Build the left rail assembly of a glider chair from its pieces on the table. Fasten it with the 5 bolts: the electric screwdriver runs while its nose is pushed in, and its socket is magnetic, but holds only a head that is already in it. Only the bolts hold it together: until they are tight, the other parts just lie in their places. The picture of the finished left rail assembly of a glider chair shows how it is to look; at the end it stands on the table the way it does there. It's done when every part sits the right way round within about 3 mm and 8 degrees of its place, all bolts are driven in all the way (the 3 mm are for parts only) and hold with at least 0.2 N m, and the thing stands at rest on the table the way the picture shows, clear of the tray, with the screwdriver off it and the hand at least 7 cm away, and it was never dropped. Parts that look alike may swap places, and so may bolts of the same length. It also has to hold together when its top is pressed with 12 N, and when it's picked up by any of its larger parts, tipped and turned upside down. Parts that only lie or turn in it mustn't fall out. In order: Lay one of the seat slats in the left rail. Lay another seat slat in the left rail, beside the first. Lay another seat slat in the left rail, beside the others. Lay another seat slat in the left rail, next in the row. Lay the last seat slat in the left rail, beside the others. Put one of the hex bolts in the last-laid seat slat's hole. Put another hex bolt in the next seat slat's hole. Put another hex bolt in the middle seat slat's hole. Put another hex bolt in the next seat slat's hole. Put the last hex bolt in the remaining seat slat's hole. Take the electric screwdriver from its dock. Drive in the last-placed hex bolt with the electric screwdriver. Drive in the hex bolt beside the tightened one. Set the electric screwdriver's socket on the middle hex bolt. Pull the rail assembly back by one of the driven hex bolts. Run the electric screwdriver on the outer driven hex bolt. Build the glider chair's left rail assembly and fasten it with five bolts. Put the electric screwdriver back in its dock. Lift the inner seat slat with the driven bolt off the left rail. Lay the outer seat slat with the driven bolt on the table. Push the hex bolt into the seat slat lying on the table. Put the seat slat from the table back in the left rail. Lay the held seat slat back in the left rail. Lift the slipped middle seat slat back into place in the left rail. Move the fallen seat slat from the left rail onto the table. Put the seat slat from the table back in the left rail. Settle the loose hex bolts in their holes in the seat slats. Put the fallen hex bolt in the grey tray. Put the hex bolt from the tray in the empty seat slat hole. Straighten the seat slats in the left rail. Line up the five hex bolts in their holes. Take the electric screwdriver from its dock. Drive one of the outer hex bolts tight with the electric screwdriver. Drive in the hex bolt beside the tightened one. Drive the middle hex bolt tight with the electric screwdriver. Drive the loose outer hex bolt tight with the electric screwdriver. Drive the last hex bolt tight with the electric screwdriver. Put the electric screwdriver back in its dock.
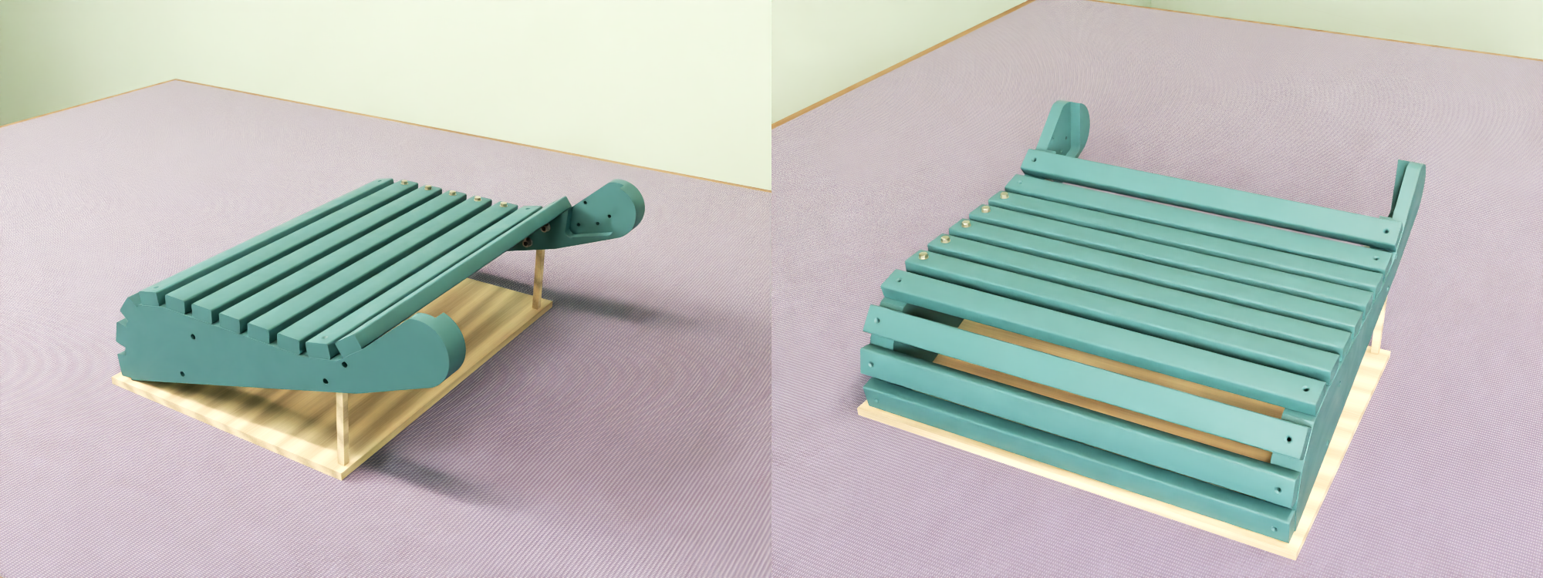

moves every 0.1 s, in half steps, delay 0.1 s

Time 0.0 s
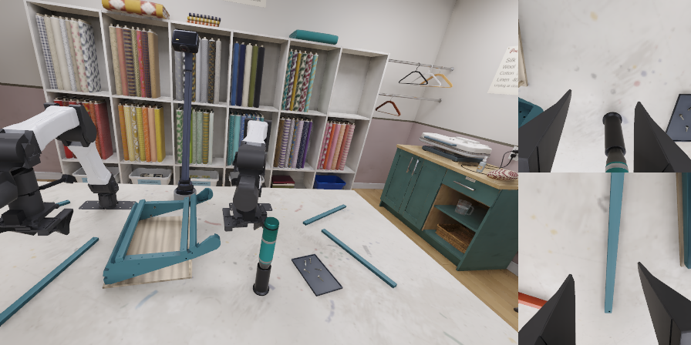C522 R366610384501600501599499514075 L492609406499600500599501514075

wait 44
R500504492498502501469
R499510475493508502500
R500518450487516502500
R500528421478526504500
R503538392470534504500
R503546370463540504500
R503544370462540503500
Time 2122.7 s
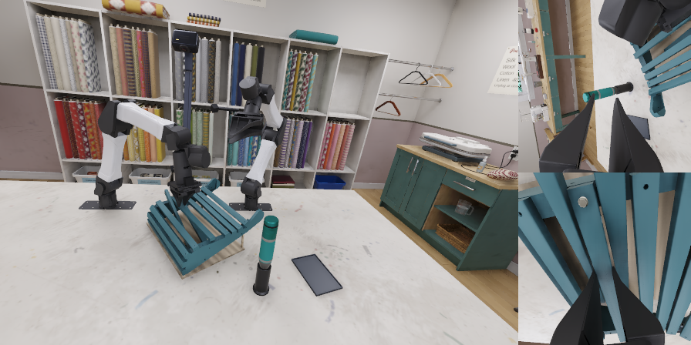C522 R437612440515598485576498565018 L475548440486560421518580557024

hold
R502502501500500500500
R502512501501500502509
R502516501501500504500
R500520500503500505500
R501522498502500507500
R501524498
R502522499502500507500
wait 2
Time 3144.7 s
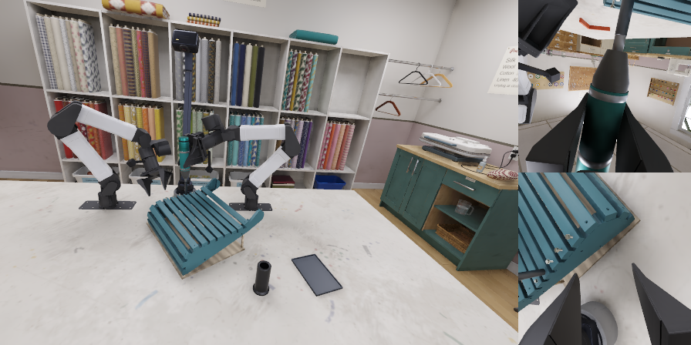C522 R406613462547579460412544482062 L429581461433525430571493430037

hold
hold
hold
hold
hold
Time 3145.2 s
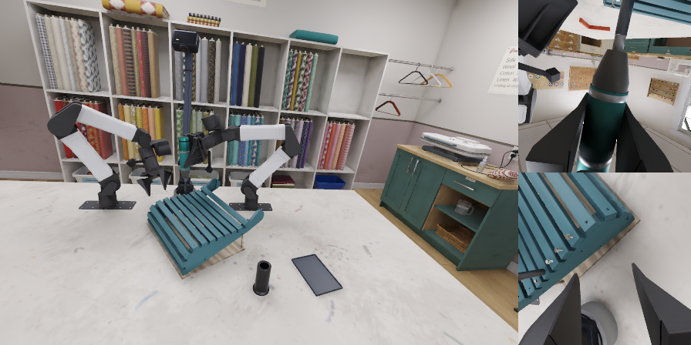C522 R406613462547579460412544482062 L429581461433525430571493430037

hold
hold
hold
hold
hold
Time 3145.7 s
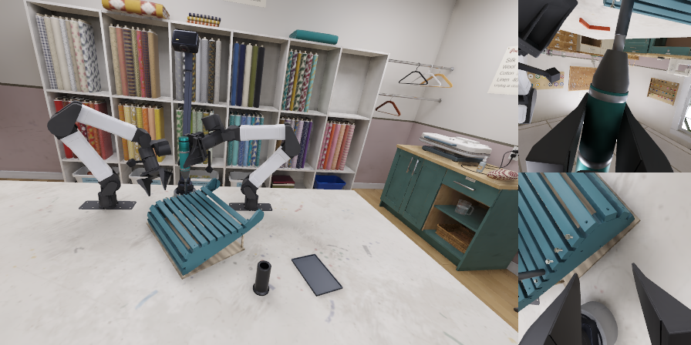C522 R406613462547579460412544482062 L429581461433525430571493430037

hold
hold
hold
hold
hold
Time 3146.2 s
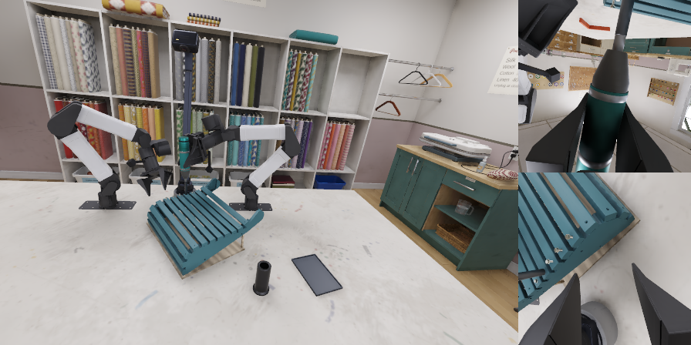C522 R406613462547579460412544482062 L429581461433525430571493430037

hold
hold
hold
hold
hold
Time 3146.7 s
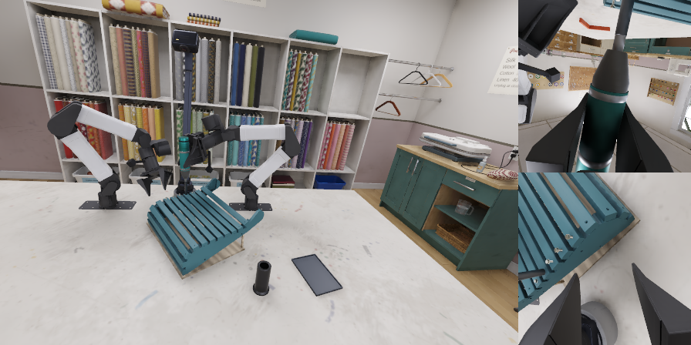C522 R406613462547579460412544482062 L429581461433525430571493430037

hold
hold
hold
hold
hold
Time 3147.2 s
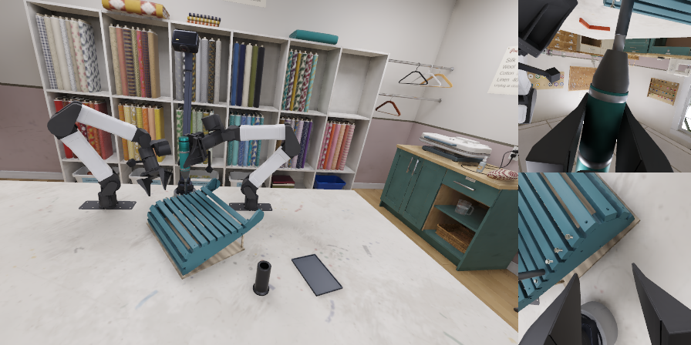C522 R406613462547579460412544482062 L429581461433525430571493430037

hold
hold
L489436495
L489430495
L489422495499494531500
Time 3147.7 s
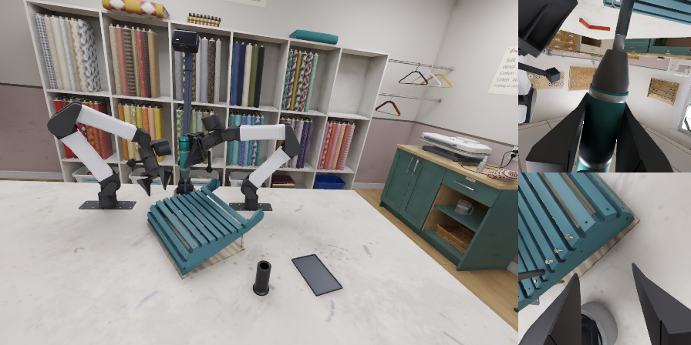C522 R406613462547579460412544482062 L429581461433525430571493430037

L489412495501494534500
L490402493499494537500
L488394492499492537500
L486386490499492539500
L486382490
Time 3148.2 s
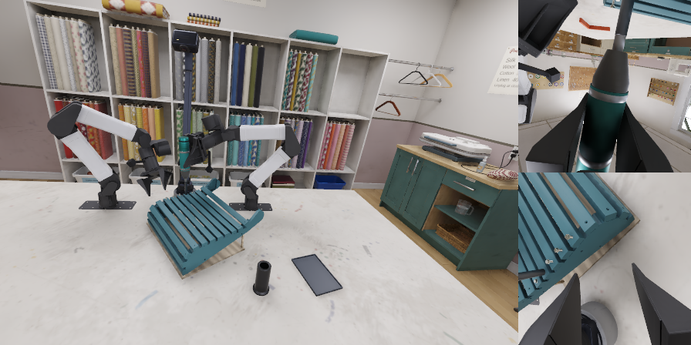C522 R406613462547579460412544482062 L429581461433525430571493430037

L486380490499494537500
L488394490499494531500
L492416491500496523500
L493436490501496519500
L488454484502494521500
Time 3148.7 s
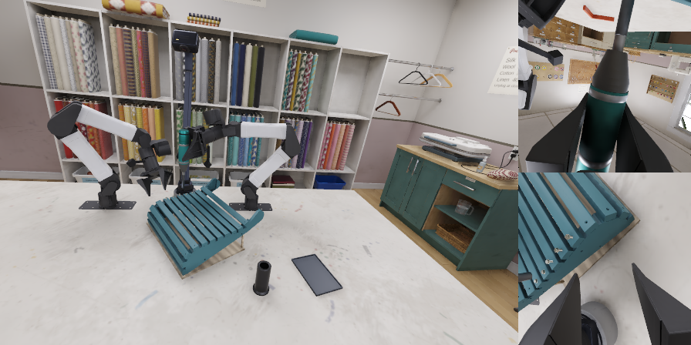C522 R406613462547579460412544482062 L428573461432522430571497430037

L485460475505492526500
L479460467506490535500
L475456465507492540500
L472454469507492542500
hold
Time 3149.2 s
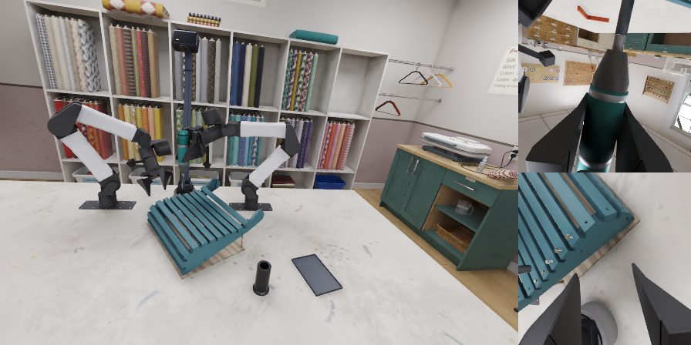C522 R406613462547579460412544482062 L428574457435523428574497433037

hold
L475446493502498536500
hold
hold
hold
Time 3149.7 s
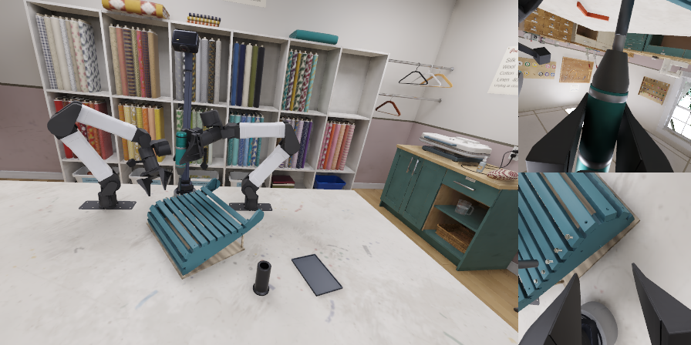C522 R406613462547579460412544482062 L427575455435522427575502434037

hold
hold
hold
hold
hold
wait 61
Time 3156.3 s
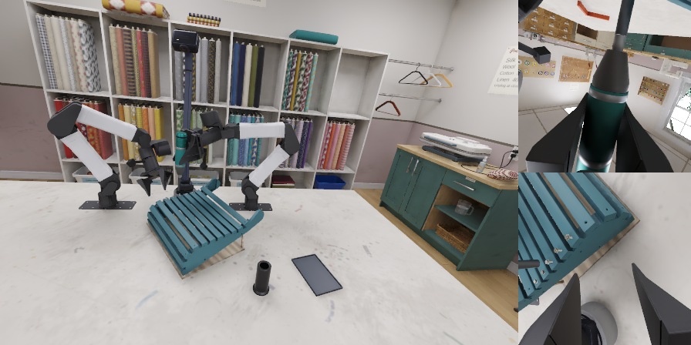C522 R406613462547579460412544482062 L426575455435521427575503434037

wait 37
L485446495
R501498502498498499500
R504488501491494503500
R504482499478490510500
R501476496466488517500
R501472496455484524500
R502464494448480527500
R502462494443480529500
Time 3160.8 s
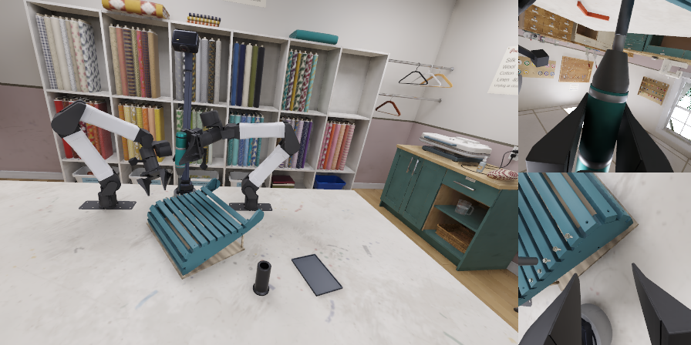C522 R406613462544578455410537476062 L426575455435522427575503434037

R504458493441478531500
R507458496441478531500
R512456501441476531500
R517456505441474531500
R520456510439474530500
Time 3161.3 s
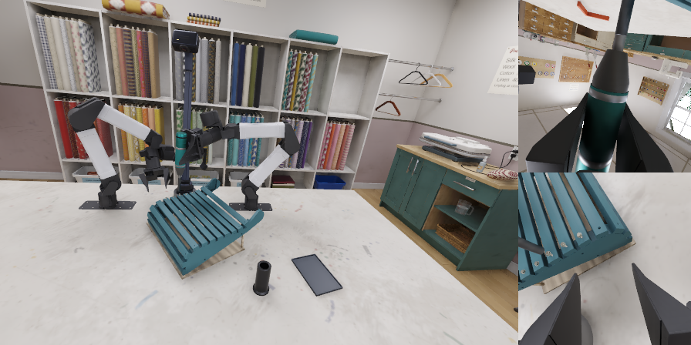C522 R406610462537571440409513460062 L426575455435522427575503434037

R525456514439472530500
R528456519439472530500
R529458521440472528500
R532460526442470529500
R530464526447472524500
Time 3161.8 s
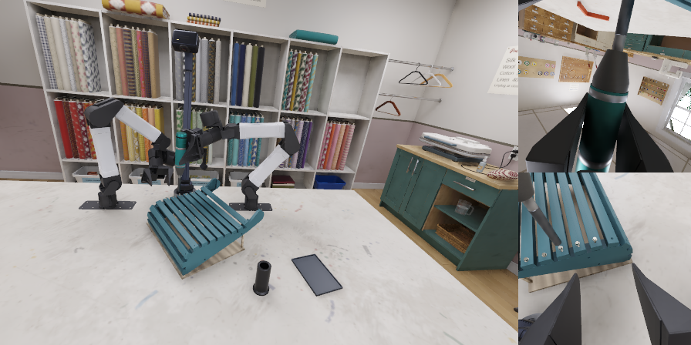C522 R409605464535557426415486449062 L426575455435522427575503434037

R527470522456476521500
R522474519466482515500
R517478513476486510500
hold
hold
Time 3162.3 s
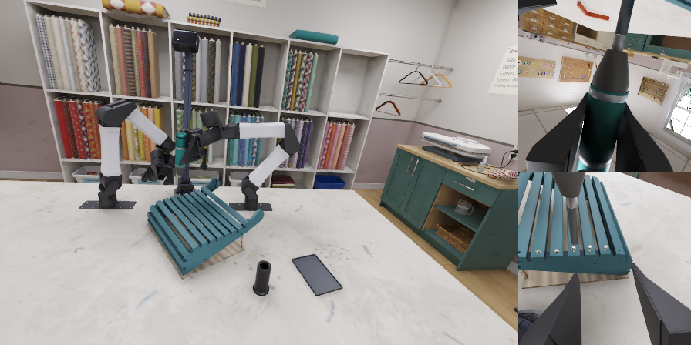C522 R412603467537545419423466446062 L426575455435522427575503434037

hold
hold
hold
hold
hold
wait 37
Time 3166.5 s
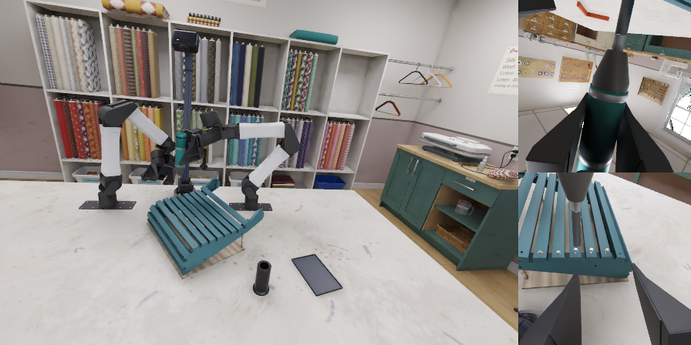C522 R413602467538543418424464446062 L426575455435522427575503434037

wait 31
L484442497496498526500
L485438502491498522500
L485438502491500518500
L483440501489498517500
L484442499491498518500
L485442495
L485442494494496521500
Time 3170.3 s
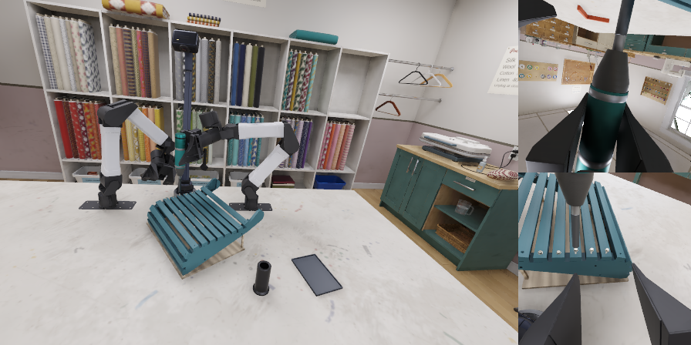C522 R413602467538543418424464446062 L426576456434523428573499432037

L486440492
L486444492496494522500
L486450492496494520500
L485456494497496518500
L485462494497496516500
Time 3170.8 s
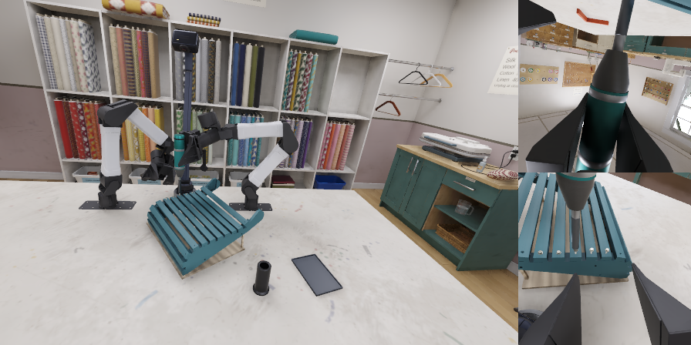C522 R413602467538543418424464446062 L425578456434524428573497432037

L485464494497496516500
hold
hold
hold
hold
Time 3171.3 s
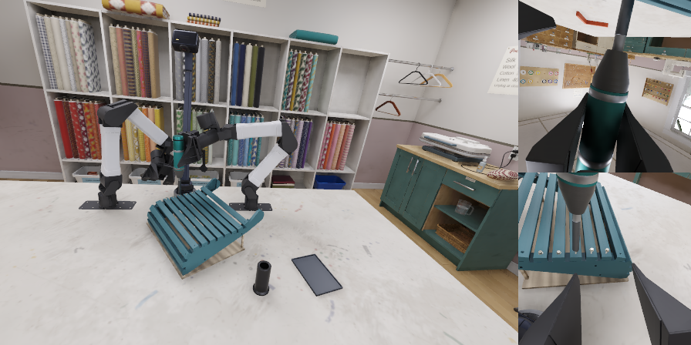C522 R413602467538543418424464446062 L425578456435525428573496432037

hold
hold
hold
hold
hold
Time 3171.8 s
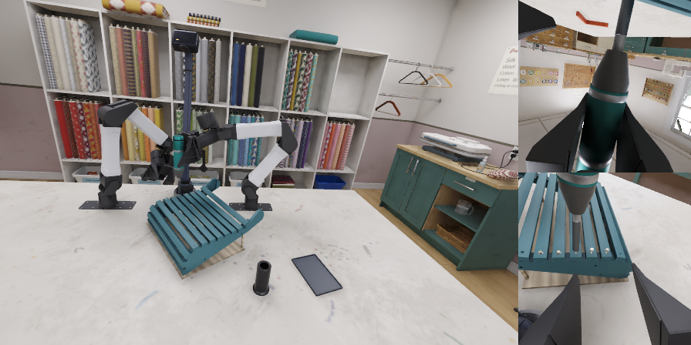C522 R413602467538543418424464446062 L425578456435525428573496432037

hold
hold
hold
hold
hold
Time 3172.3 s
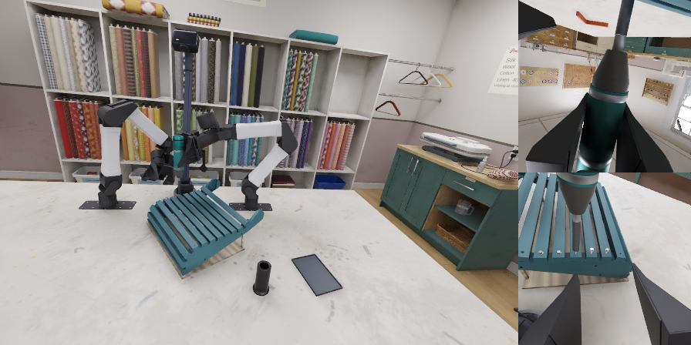C522 R413602467538543418424464446062 L425578456435525428573496432037

hold
hold
hold
hold
hold
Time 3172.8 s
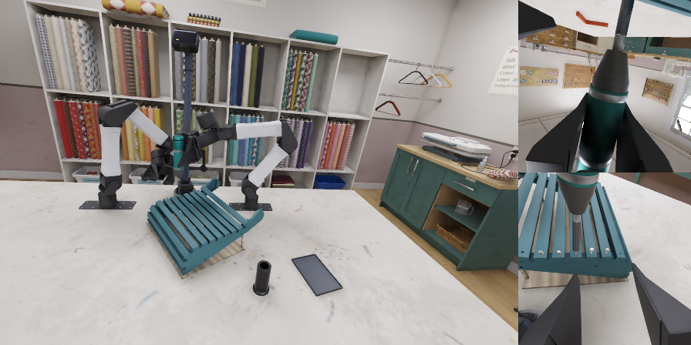C522 R413602467538543418424464446062 L425578456435525428573496432037

hold
hold
hold
hold
hold
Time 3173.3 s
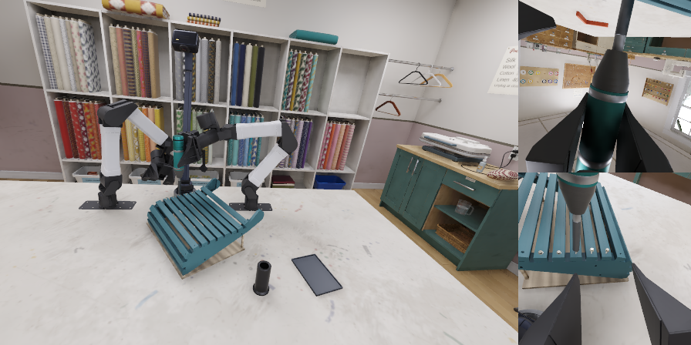C522 R413602467538543418424464446062 L425578456435525428573496432037

hold
hold
hold
hold
hold
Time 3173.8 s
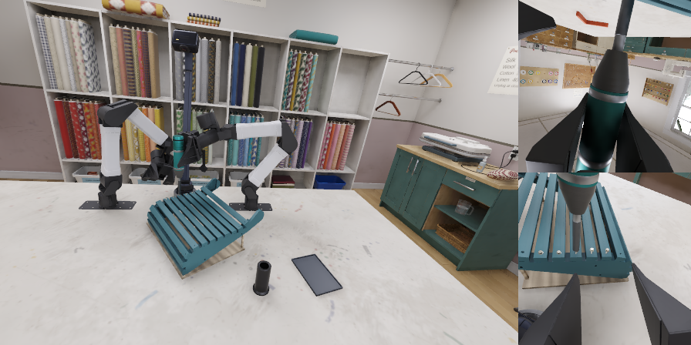C522 R413602467538543418424464446062 L425578456435525428573496432037

L489458495
hold
hold
hold
hold
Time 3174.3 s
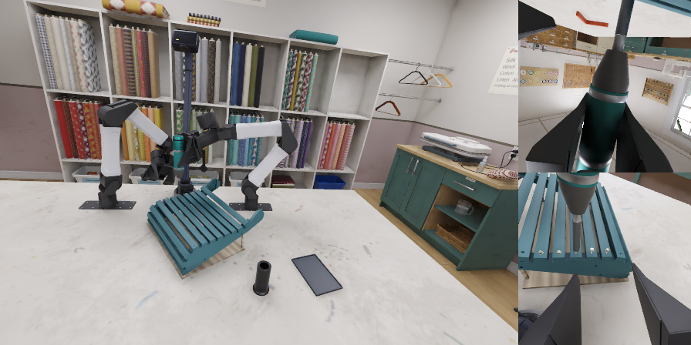C522 R413602467538543418424464446062 L424578456435525428573496432037

hold
hold
hold
hold
hold
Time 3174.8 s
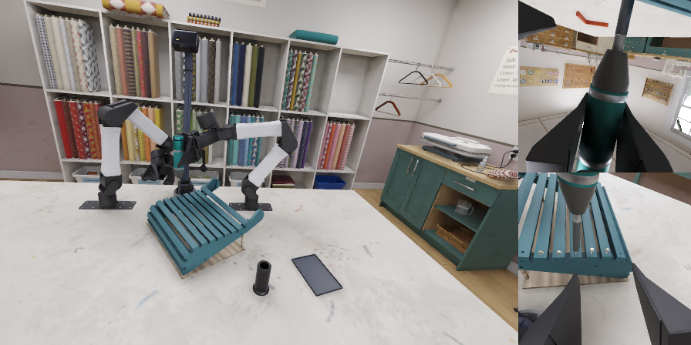C522 R413602467538543418424464446062 L424578456435525428573496432037

hold
hold
L491450495498496522500
L495436494498496527500
L497424495497496532500
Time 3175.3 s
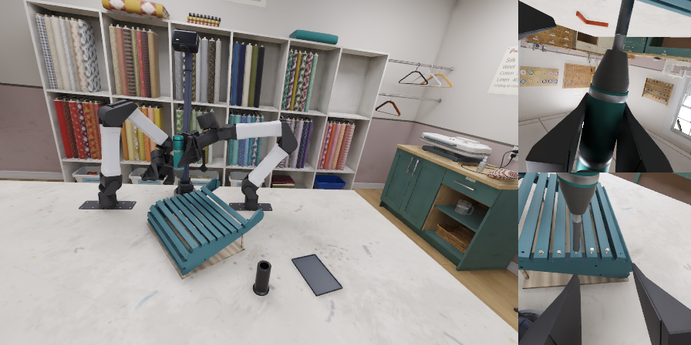C522 R413602467538543418424464446062 L424578456435525428573496432037

L497416495498496535500
L497414495496496536500
L498414493
L498416493494496534500
L498418493
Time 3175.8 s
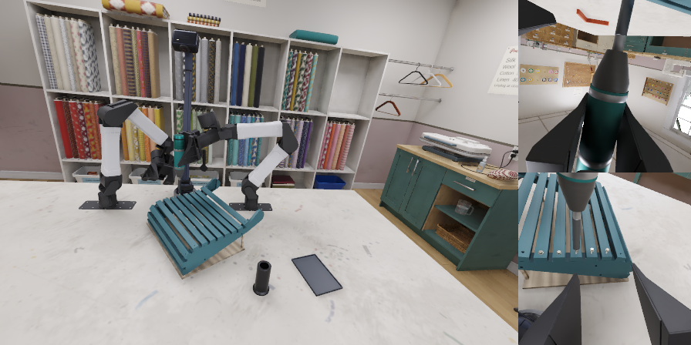C522 R413602467538543418424464446062 L425577456434523428573497432037

L493426494494498527500
L487436494495496524500
L485444494496498522500
L483452493497498518500
L483460493497498516500
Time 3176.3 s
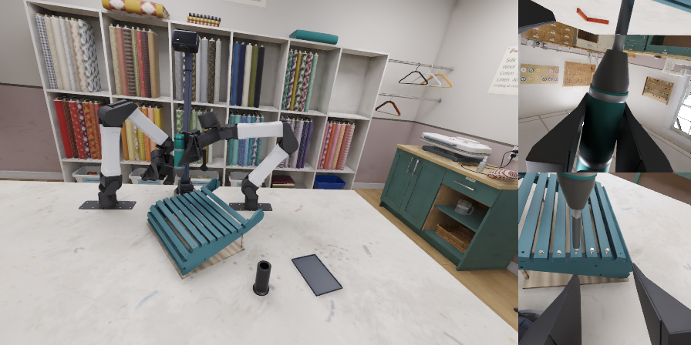C522 R413602467538543418424464446062 L425577456434523428573497432037

L483466495498498514500
L485466495498498514500
hold
hold
hold
